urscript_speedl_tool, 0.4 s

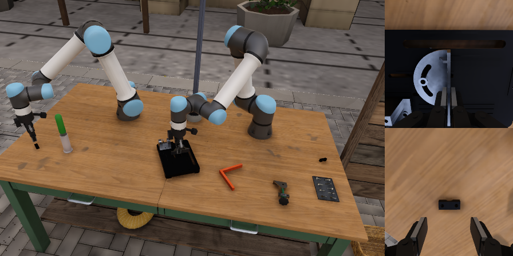R -819 965 1196, 0 100 0, 61 0 -79, 57. L -38 969 1120, 1 100 0, 28 0 -96, 3. Camera 1048, 2 60 80, 100 -3 0

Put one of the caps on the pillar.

speedl(in_tool([0.000, 0.000, 0.000, 0.00, 0.00, 0.00]), a=5) # right
rq_move(85) # right
speedl(in_tool([-0.004, -0.002, 0.019, 0.00, -0.02, 0.00]), a=5) # left
rq_move(254) # left
